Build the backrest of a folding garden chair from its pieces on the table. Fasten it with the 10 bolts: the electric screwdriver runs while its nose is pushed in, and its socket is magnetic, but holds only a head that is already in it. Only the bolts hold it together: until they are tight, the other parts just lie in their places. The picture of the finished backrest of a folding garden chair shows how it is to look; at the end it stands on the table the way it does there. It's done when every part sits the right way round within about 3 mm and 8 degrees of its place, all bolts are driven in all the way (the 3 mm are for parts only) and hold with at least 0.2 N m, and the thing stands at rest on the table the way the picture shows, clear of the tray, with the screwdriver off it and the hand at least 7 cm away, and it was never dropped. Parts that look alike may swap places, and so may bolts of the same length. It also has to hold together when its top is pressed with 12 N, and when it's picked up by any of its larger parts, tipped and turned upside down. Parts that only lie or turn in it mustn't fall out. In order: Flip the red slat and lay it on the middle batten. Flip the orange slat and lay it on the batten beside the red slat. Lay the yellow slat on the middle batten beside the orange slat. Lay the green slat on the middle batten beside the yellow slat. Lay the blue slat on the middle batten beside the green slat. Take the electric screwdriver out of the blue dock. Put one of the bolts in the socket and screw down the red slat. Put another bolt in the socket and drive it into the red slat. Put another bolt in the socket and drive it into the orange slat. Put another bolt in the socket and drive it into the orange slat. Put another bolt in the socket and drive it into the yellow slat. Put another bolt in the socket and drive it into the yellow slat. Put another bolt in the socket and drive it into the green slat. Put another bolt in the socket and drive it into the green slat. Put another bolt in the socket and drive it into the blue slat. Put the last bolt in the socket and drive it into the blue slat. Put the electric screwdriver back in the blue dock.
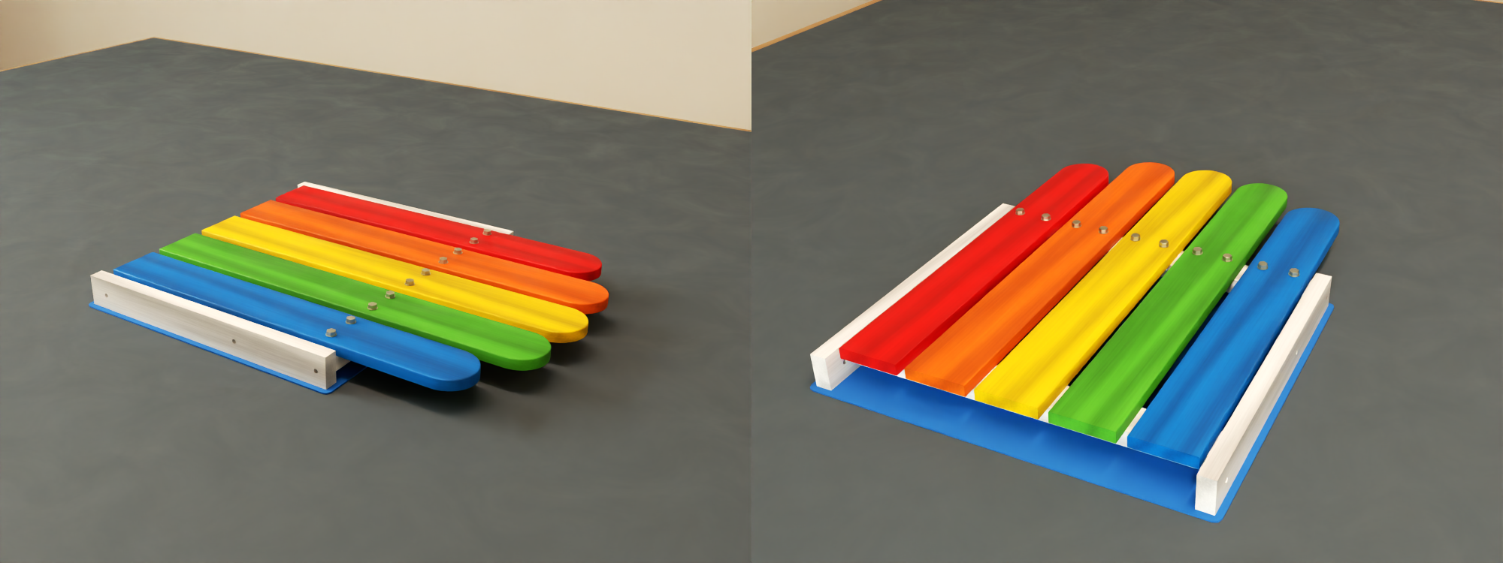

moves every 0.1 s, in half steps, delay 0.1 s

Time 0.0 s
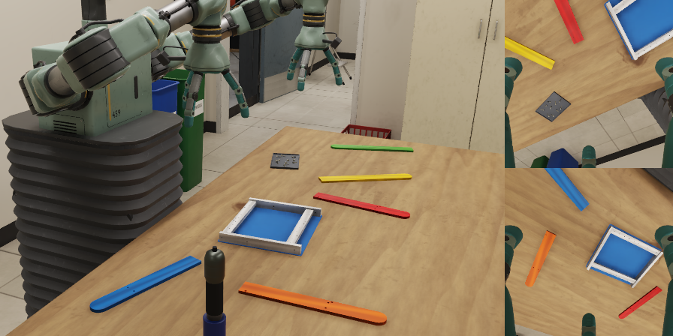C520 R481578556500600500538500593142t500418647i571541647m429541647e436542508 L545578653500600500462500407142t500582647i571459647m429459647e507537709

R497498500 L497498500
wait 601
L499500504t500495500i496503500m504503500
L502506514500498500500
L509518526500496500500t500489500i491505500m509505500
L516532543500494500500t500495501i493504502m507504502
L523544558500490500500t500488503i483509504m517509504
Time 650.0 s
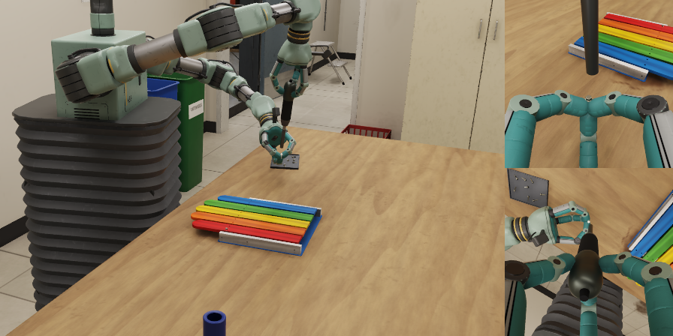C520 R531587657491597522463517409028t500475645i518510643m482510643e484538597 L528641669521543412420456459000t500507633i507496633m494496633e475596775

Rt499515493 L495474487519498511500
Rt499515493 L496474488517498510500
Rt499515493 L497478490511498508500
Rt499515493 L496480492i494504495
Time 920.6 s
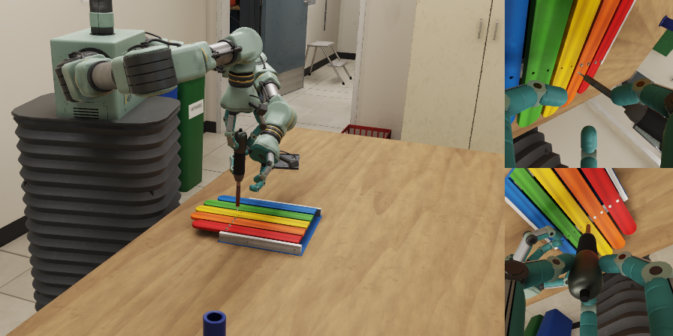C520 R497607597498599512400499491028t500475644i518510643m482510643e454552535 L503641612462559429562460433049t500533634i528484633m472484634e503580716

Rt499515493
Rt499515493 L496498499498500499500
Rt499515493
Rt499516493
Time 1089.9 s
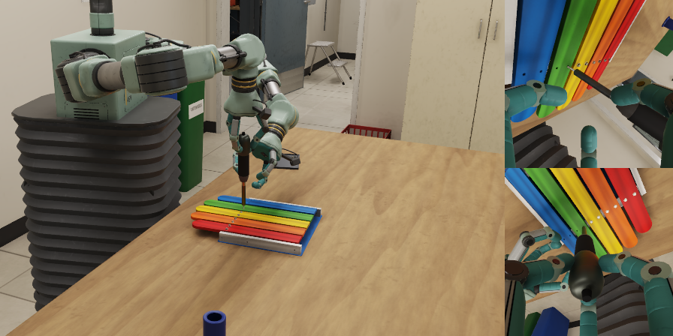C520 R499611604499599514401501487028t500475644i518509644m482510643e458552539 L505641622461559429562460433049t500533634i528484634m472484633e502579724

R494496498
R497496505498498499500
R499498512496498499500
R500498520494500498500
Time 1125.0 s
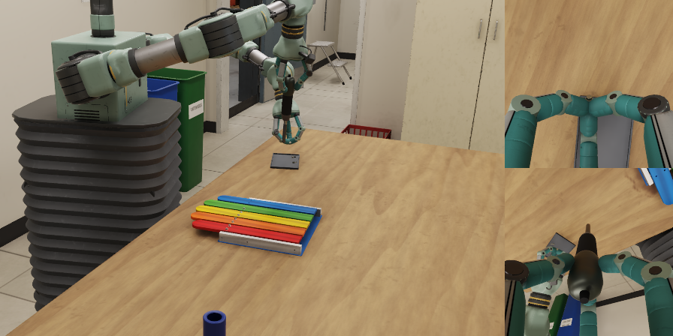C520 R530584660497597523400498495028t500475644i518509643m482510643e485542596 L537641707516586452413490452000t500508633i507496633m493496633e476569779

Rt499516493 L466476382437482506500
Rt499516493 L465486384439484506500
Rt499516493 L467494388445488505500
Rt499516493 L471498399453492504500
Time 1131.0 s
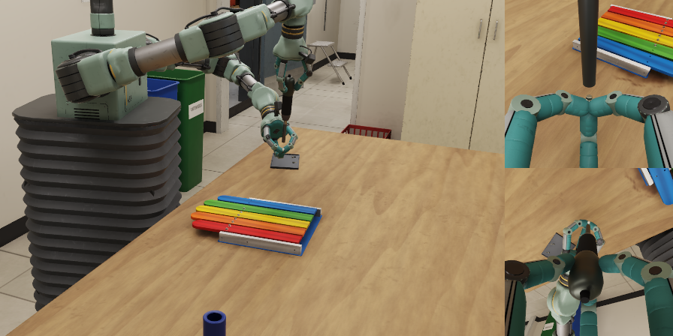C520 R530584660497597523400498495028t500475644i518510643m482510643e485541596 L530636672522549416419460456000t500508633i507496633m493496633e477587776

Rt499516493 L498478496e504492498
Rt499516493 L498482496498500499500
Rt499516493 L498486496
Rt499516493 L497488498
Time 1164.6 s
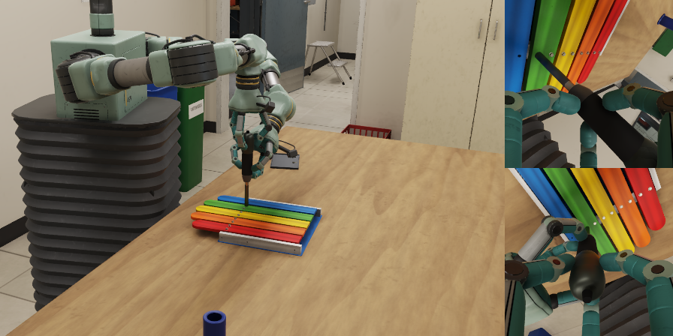C520 R502614619500600499401500483028t500475644i520510643m485512642e473551556 L503634619462559429562460433028t500524632i517492629m480488632e503571721

Rt499515494 Lt500493495i497501500
Rm512484491 Li497500501m507508494
Lt500494495i498500501
R497508500m512484491 Li498499502m506508495
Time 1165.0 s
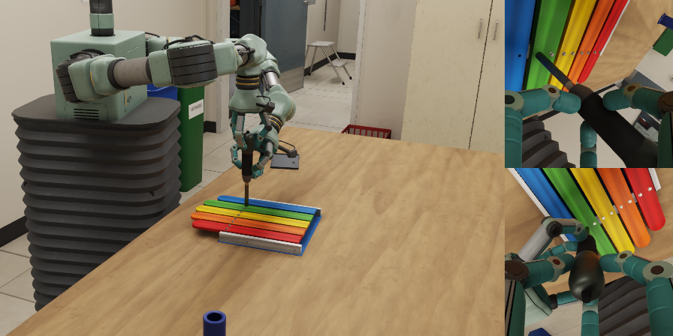C520 R502614618500600499401500483028t500475644i519510643m484511643e473551555 L503634619462559429562460433028t500524632i517492629m481488632e503571721

L496498499t500493495m505508495
Li499498502
Rm512484491 Lm505509495
hold
Li499498503
Li500497503
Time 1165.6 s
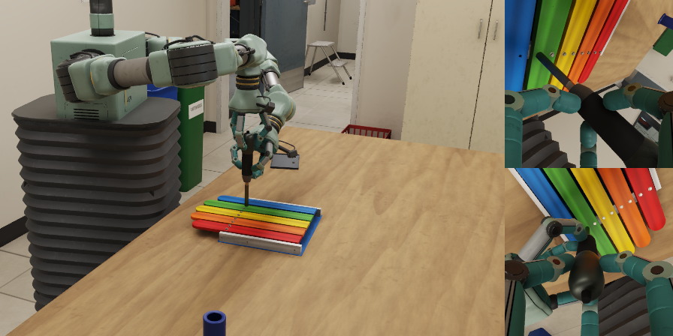C520 R502615618500600499401500484028t500475644i519510643m484511643e473552556 L503634619462560429562460433028t500524632i517492629m481488632e503571721

Ri483495493m511483491 L497498498
hold
hold
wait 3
Rt500516493
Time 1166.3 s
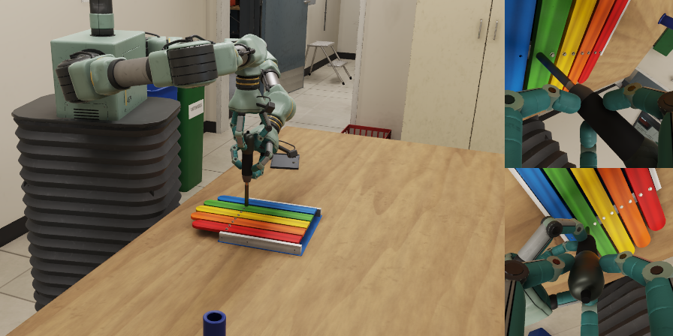C520 R502615618501600499401500483028t500475644i519510643m483511643e473552556 L503634619462560429562460433028t500524632i517492629m481488632e503571721

hold
hold
Lt500493494m505510494
Lt500493495m506506495
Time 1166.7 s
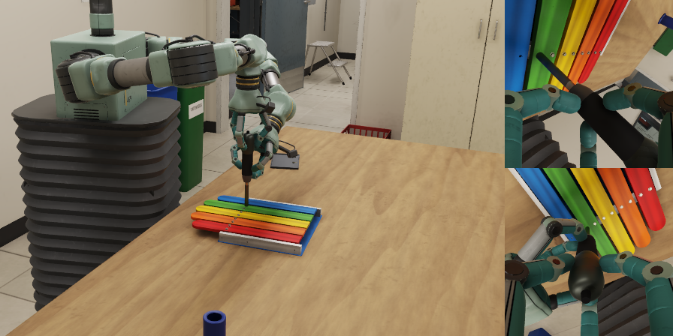C520 R502615618501600499401500483028t500475644i519510643m483511643e473552556 L503634619462560429562460433028t500524632i517492629m481488632e503571721

Rm511483491 L496498499t500497498i500499501m502504498
Lt500501500i501500500m499500500
R496504499 L497502500t500502500i501499500m498500500
L497504500t500501500i500499500m499500500
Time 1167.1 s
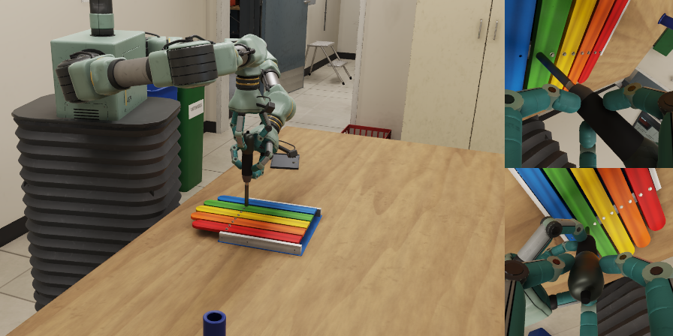C520 R502615618500600499401500484028t500475644i517511643m481509643e473552555 L503634619462560429562460433029t500525632i518493629m481487632e503571721

R497502500i486493493m514485491 L497512500t500501500i501498501m498500501
R497502500i488492493m515486491 L497522500t500502500
Rm516487491 L497530498t500508502i511492506m490495504
R497502500i489491493m517488491 L496534495t500511508i518488516m483491514
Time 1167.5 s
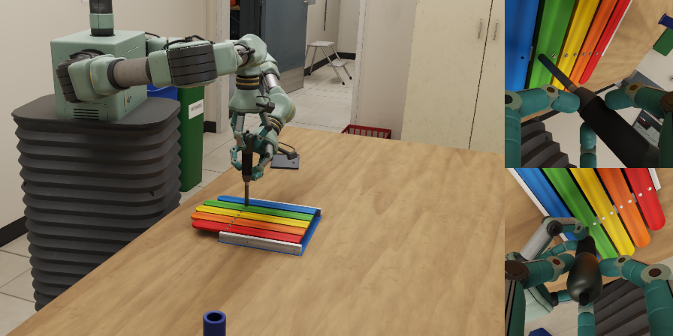C520 R502614618500600499401500484028t500475644i515512642m479508643e473551555 L503637619462559429562460433033t500527632i519491630m479487632e503574721

R497500500 L497532493t500522514i523486516m478488514
Rt499516493 L496530495t500525511i524485510m477487509
R497500500t499516493i489490494m517488491 L496520495t500520506i517490503
R496500502t499516493 L495514497
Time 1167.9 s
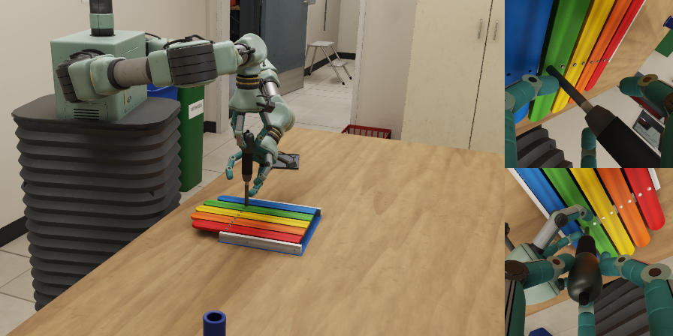C520 R502614618500600499401500484028t500475644i515511642m479508643e473551555 L503643618462559429563460433089t500552646i545474646m454473647e503578719

R496496502t499516493i490490493m517489491 Li504497500
R497492500t499516493i489490493 L497502500t500502499
R496486499t499516493m517489491
R496482499t499516493 Lt500496500i498501500m501501500
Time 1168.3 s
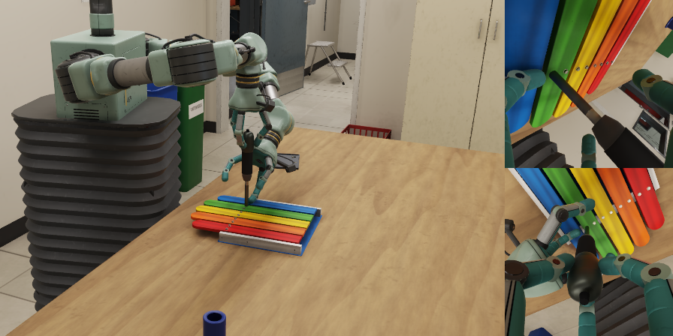C520 R502613618500600499401500484028t500475644i516511643m480509643e472551556 L502645617462559429563460433102t500559646i550471646m449470647e503579719

R493472500t499516493 L498494503t500493500i496502500m504503500
R490464500t499516493 L500488507t500493500i495503500m506503500
R488466499t499516493i489490493 L506482516t500490500i489506500m510506500
R490472497t499516493 L510482527i489506498m510506500
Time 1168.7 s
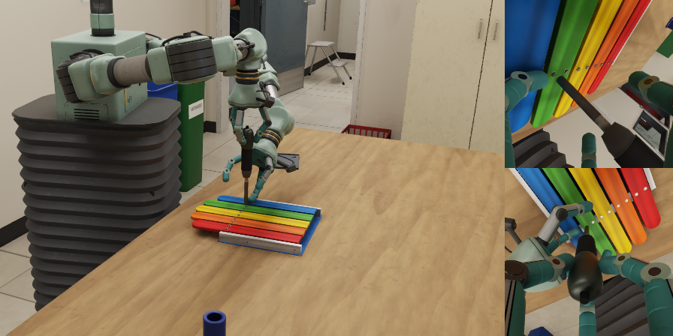C520 R501609618500600499401500484028t500475644i516510643m480509643e471548555 L503644618462559429563460433091t500553646i546473646m453473647e503578720

R492482497t499516493m517489491 L516484536t500494500i489506494m510506496
R496490499t499516493 L518488540t500491495i490506490m510506492
Rt499516493 L516490536t500489490i495503494m511506488
Rt499516493 L514492529t500489488i496502494m504502494
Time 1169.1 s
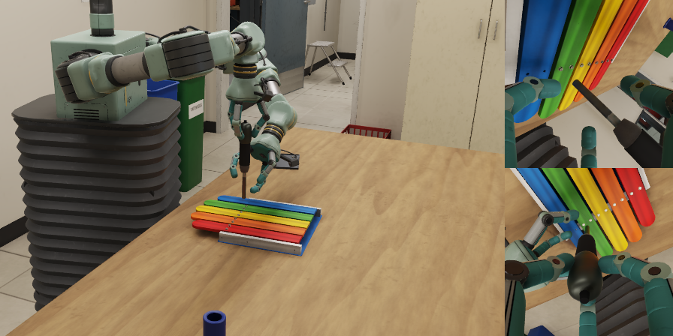C520 R500607617500600499401500484028t500475644i517510643m481510643e471547555 L506642624462559429563460433062t500541644i532481639m466481641e502577725

Rt499516493 L506494519t500495494i497502496m503502495
Rt499516493
Rt499516493 Li499501498
Rt499516493 Lt500499498
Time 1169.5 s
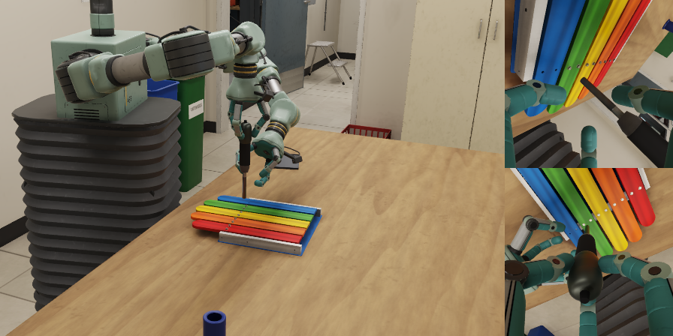C520 R500607617500600499401500484028t500475644i517510643m481510643e471547555 L507641627462559429563460433051t500534635i528483635m471483635e502576727

Rt499516493 Lt500499502i497502499m503502499
Rt499516493 Lt500497501i494503497m507504497
Rt499516493 Lt500502502i501499500m500499500
Rt499516493i488490493 Lt500500498
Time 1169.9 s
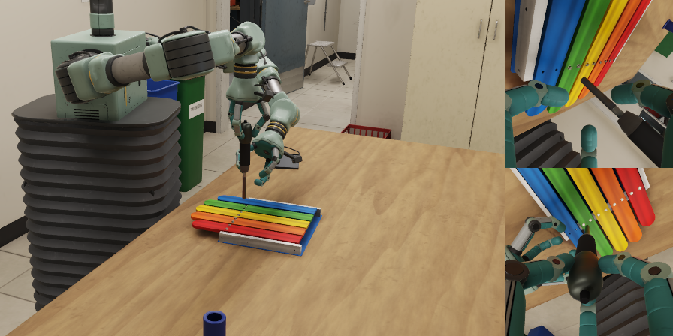C520 R500607617500600499401500484028t500475644i517510643m481510643e471547555 L507641627462559429563460433044t500532637i525486632m475486633e502576727

Rt499516493 Lt500500497m496498501
Rt499516492m517489490 Li502499501
Rt499516493i488490492 Lm499500500
Rt499516493
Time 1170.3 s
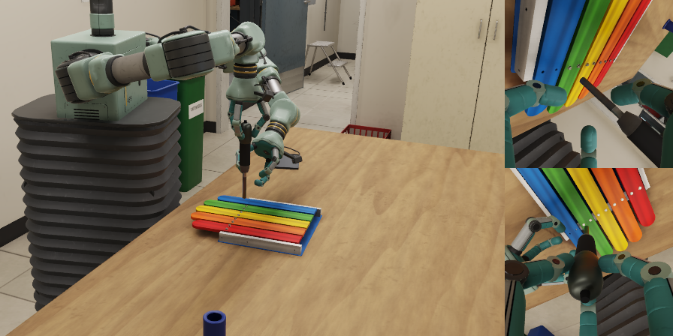C520 R500607617500600499401500484028t500475644i518509644m482510643e471547555 L507641627462559429563460433050t500533634i529483634m472484634e502576727

Rt499516493
Rt499516493
Rt499516492i487491492
Rt499516492
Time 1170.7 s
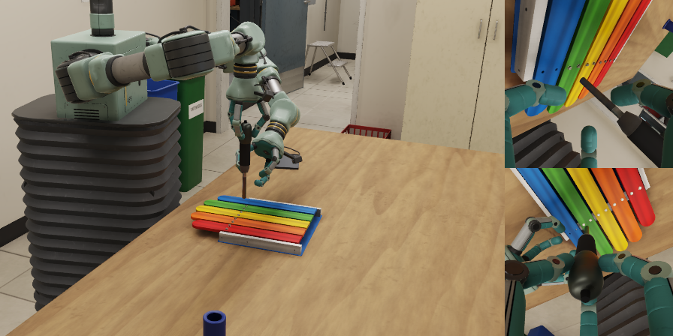C520 R500607617500600499401500484028t500475644i518509643m482510643e471547555 L507641627462559429563460433050t500532634i529483634m472484634e502576727

Rt499516493
Rt499516493m515488490
Rt499516493
Rt499516493
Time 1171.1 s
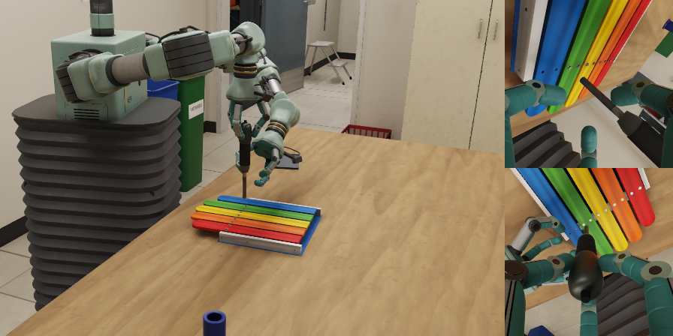C520 R500607617500600499401500484028t500475644i518509643m482510643e471547555 L507641627462559429563460433050t500532634i529483634m472484634e502576727

Rt499516493
Rt499516493
Rt499516493
Rt499516493
Rt499516493
Rt499516493
Rt499516493
Rt499516493i486491492
Rt499516493
Rt499516493
Rt499516493
Rt499516493m515488491
Rt499516493
Rt499516493
Rt499516493
Rt499516493
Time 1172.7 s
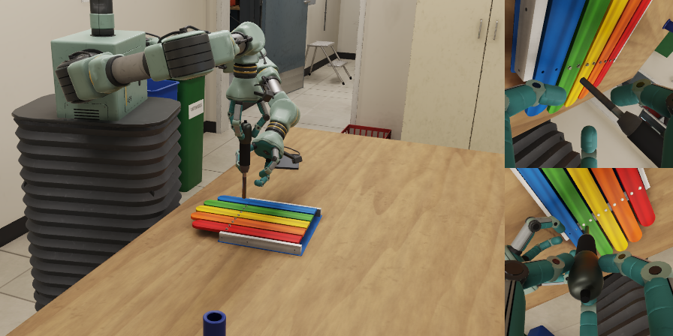C520 R500607617500600499401500484028t500475644i518509643m482510643e471547555 L507641627462559429563460433050t500532634i529483634m472484634e502576727

Rt499516493
Rt499516493
Rt499516493
Rt499516493
Rt499516493
Rt499516493i486492492
Rt499516493
Rt499516493
Rt499516493
Rt499516493i487491492
Rt499516493
Rt499516493
Rt499516493
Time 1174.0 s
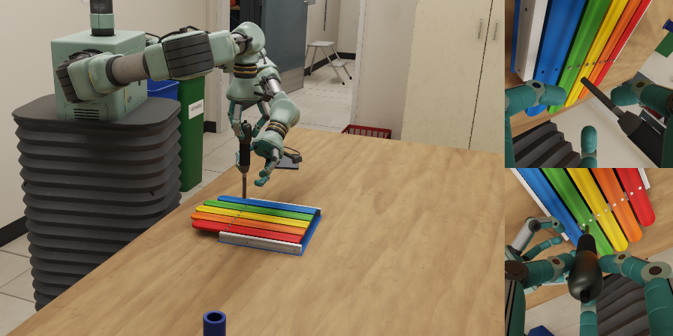C520 R500607617500600499401500484028t500475644i518510643m482510643e471547555 L507641627462559429563460433050t500532634i529483634m472484634e502576727

Rt499516493
Rt499516493
Rt499516493
Rt499516493
Rt499516493
Rt499516493
Rt499516493
Rt499516493
Rt499516493
Rt499516493
Rt499516493
Rt499516493
Rt499516493
Rt499516493
Rt499516493m516488490
Rt499516493
Rt499516493
Rt499516493
Rt499516493
Rt499516493
Rt499516493
Rt499516493
Rt499516493
Rt499516493
Rt499516493
Rt499516493
Rt499516493
Rt499516493
Rt499516493
Rt499516493
Rt499516493
Rt499516493
Rt499516493
Rt499516493
Rt499516493
Rt499516493
Rt499516493
Rt499516493
Rt499516493
Rt499516493
Rt499516493
Rt499516493
Rt499516493
Rt499516493
Rt499516493
Rt499516493
Rt499516493
Rt499516493
Rt499516493
Rt499516493
Rt499516493
Rt499516493
Rt499516493
Rt499516493
Rt499516493i487490492
Rt499516493
Rt499516493
Rt499516493
Rt499516493
Rt499516493i487491492
Rt499516493
Rt499516493
Rt499516493
Rt499516493
Rt499516493
Rt499516493
Rt499516493
Rt499516493
Rt499516493
Rt499516493
Rt499516493
Rt499516493
Rt499516493
R492496501t499516493 L498494506
R486496502503502500500t499516493 L500490514498500499500i499501499m501500499
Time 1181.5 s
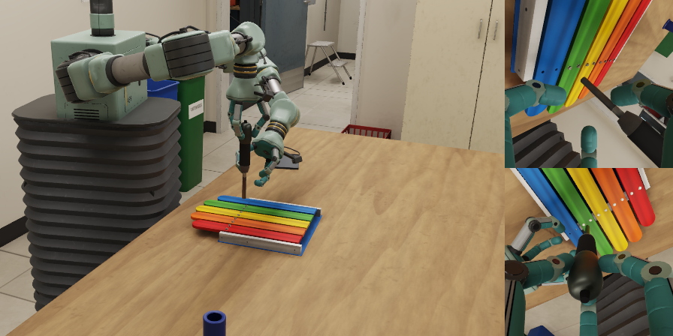C520 R500607617500600499401500484028t500474644i518509643m482510643e471547555 L507641627462559429563460433050t500532634i529483634m472484634e502576727

R483496503t499516493 L507484532499504492500t500499500i498501499m502501499
Rt499516493 L512482548498512482500t500495498i492504497m507504497
Rt499516493 L523482571499524463500t500491496i488507494m512507494
Rt499516493 L528484591501538447500t500487493i483510490m517510490e489454546
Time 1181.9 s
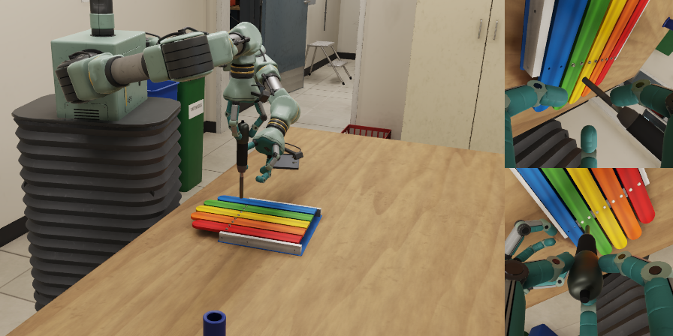C520 R498607618500600500401500485028t500474644i518509643m482510643e470547554 L509639631463560430559457432045t500531633i526485633m474485633e502575731

R503492507t499516493m516487489 L531486608503552431500t500491496i489507494m511506494
R508484513503502500500t499516493 L531492618506566419500t500490497i490506496m510506496
R519470528506502499500t499516493 L530498620508576413500t500494500i495503500m505503500
R531460542507504500500t499516493m516488490 L531504618513584413500t500493499i494504499m506504499e478444541
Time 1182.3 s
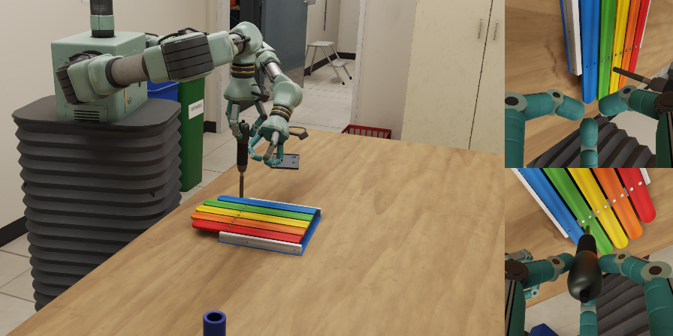C520 R500606619500600501401500485028t500474644i518509643m482510643e471547555 L515638652472577442508442419010t500516627i510494625m490494625e498563743

R546448560509504501500t499516493 L531510615517588421500t500495500i496502500m504502500
R558438573512506501500t499516493 L531516615523590426500t500494499i495503499m505503499
R566432584514506500500t499516493i487492493 L530524617528592434500t500496501i496502500m504501501
R568434588516506502500t499516493 L526530615531596439500t500497501i495502500m504502501e486488530
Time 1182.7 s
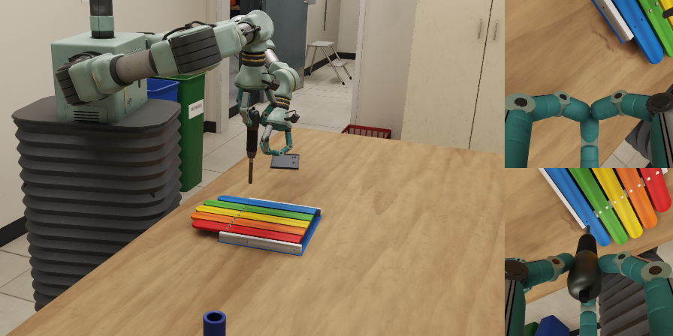C520 R508597630499600507401500488028t500474644i518509643m482510643e476543566 L522641674488592462440463429001t500510627i507497626m493497626e494554750

R568442590516506502500t499516493 L526534612534596446500i496501500e488510533
R570450594516508502500t499516493 L526538609538596451500t500505504i505496505m494496505e489526536
R565462591516506502500t499516493 L524540601539590459500e490532532
R558470581513506502500t499516493 L521538588538580468500t500504503e491534526
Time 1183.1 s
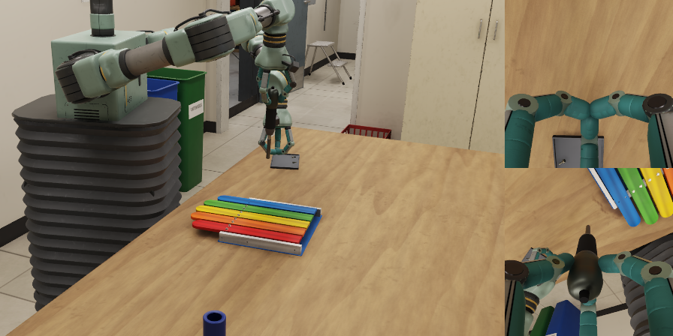C520 R521588647498599516400499492028t500474644i518509643m482510643e482540583 L527648695505599485404501474004t500511631i508496630m492496630e491557757

R546476562512504501500t499516493 L517530569532564476500e494528518
R534482546507504500500t499516493 L514522549524546483500
R519488526506504499500t499516493 L508510530517528490500
Rt499516493 L502504511
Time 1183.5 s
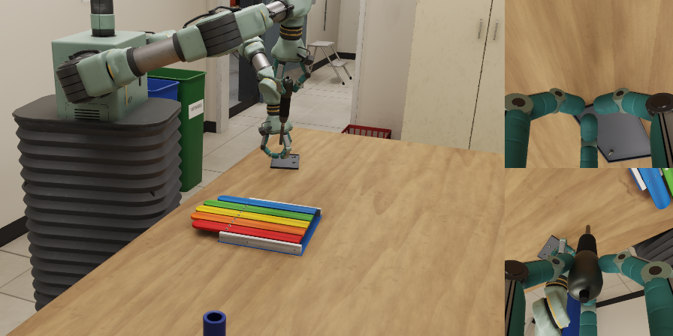C520 R530584659497597522400498495028t500474644i518509643m482510643e484540595 L531654708516599499402516513012t500514633i512493633m488493632e489560760

R500496500t499516493
Rt499516493
Rt499516493
Rt499516493
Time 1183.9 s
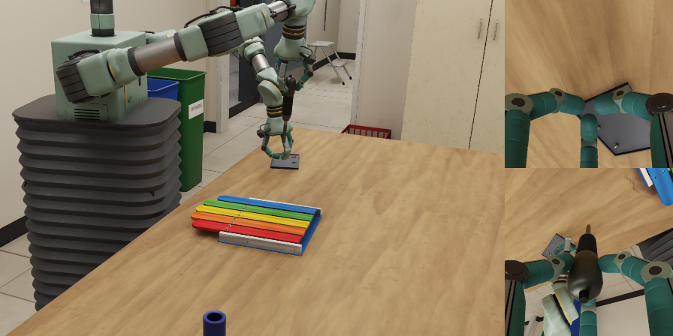C520 R531584659497597523400498496028t500474644i518509643m482510643e484540596 L532654708517599501403516516012t500514633i512493633m488493632e490560760

Rt499516493
Rt499516493
Rt499516493
Rt499516493
Rt499516493 B501504500
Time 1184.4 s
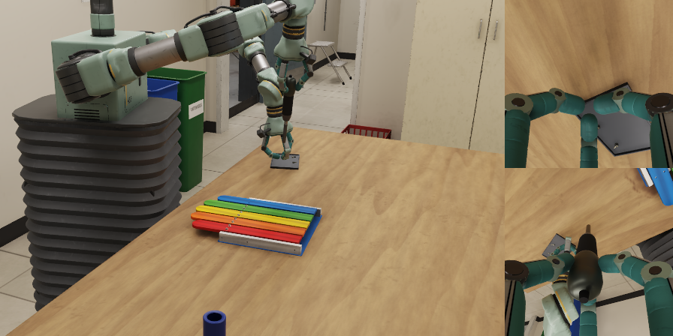C520 R531584659497597523400498496028t500474644i518509643m482510643e484540596 L532654709517599501403516516012t500514633i512493633m488493632e490560760

Rt499516493 B504515500
Rt499516493 B508529499
Rt499516493 B511542498
Rt499516493 B513551498
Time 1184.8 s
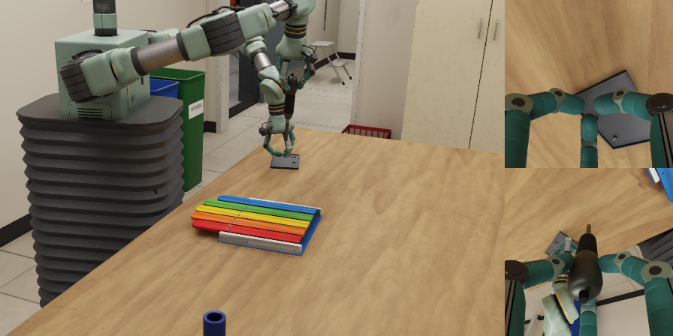C520 R534584667497597524400498496028t500474644i518509643m482510643e488541606 L535654717517599501403517517012t500514633i512493633m488493632e494560770

Rt499516493 B514555499
Rt499516493 B513553499
Rt499516493 B511546499
Rt499516493 B509534499
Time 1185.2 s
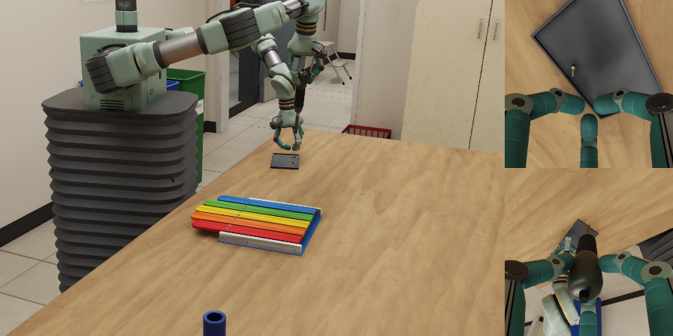C520 R542584689497597522400498496028t500474644i518509643m482510643e494541621 L543655737516599500403516517012t500514633i512493633m488493632e500560786

Rt499516493 L494492491 B506520499
R494494488t499516493
Rt499516493i488491493
Rt499516493
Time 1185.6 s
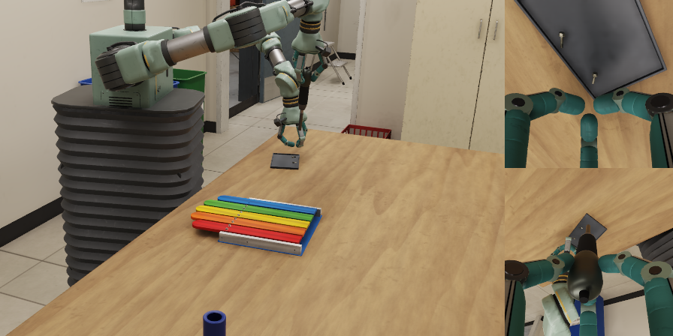C520 R545584693497597523400498496028t500474644i518509643m482510643e498540629 L546654743517599501403516517012t500514633i512493633m488493632e505559794

Rt499516493
Rt499516493
Rt499516493
Rt499516493
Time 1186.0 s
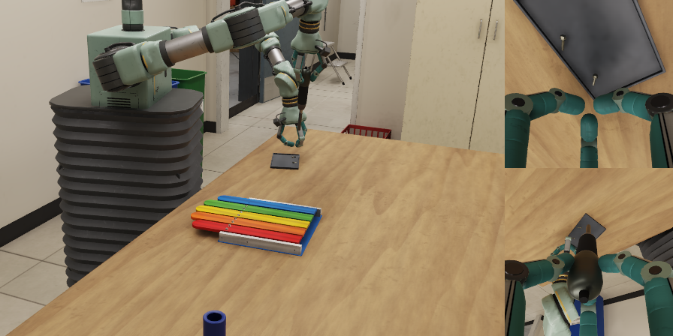C520 R545584694497597523400498496028t500474644i518509643m482510643e498540630 L546654743517599500403516517012t500514633i512493633m488493632e504560795

Rt499516493
Rt499516493
Rt499516493
Rt499516493i487492493
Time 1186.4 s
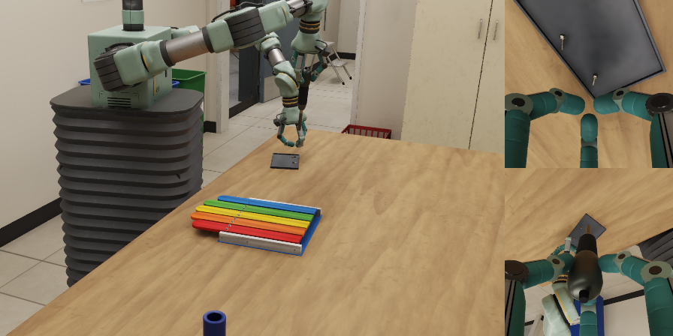C520 R544584694497597523400498496028t500474644i518509643m482510643e498540630 L546654743517599500403516517012t500514633i512493633m488493632e504560795

Rt499516493
R497496498t499516493
Rt499516493
Rt499516493
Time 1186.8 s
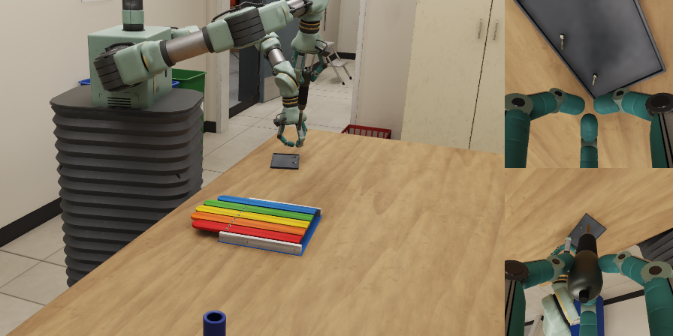C520 R545584694497597523400498496028t500474644i518509643m482510643e498540630 L546654743517599500403516517012t500514633i512493633m488493632e504560795

Rt499516493
Rt499516493
Rt499516493
Rt499516493
Rt499516493
Rt499516493
Rt499516493
Rt499516493
Rt499516493
Rt499516493
Rt499516493
Rt499516493
Rt499516493
Rt499516493
Rt499516493
Rt499516493
Rt499516493
Rt499516493
Rt499516493
Rt499516493
Rt499516493
Rt499516493
Rt499516493
Rt499516493
Rt499516493 L497500498
Rt499516493 L495504497
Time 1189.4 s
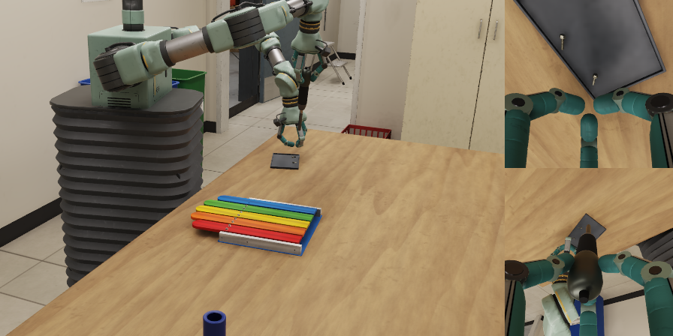C520 R545584694497597523400498496028t500474644i518509643m482510643e498540630 L546654743517599500403516517012t500514633i512493633m488493632e504560795

Rt499516493 L495514497500498500500
Rt499516493 L495522497500496500500e506534499
Rt499516493 L495528497501496498500
Rt499516493 L495530497501496498500
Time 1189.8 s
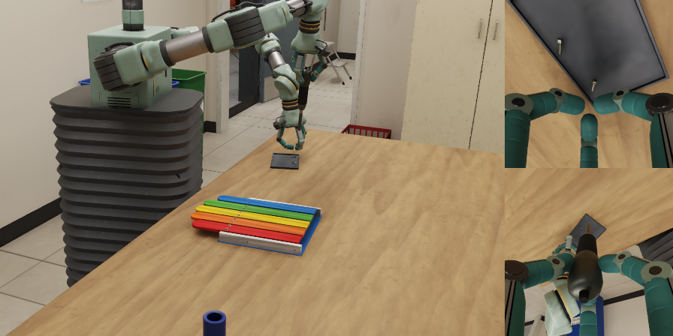C520 R545584694497597523400498496028t500474644i518509643m482510643e498540630 L546657743516599501403516516012t500514633i512493633m488493632e505562794

Rt499516493 L495528497
Rt499516493 L497522498
Rt499516493 L498516499
Rt499516493 L500510497
